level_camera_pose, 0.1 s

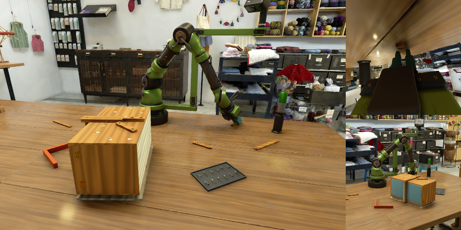R 338 379 1013, 56 70 43, -61 0 79, 15. Camera 400, 0 33 95, 100 -1 0
R585595503556570543439500579015

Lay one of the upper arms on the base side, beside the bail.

R585595503556570544439500579000
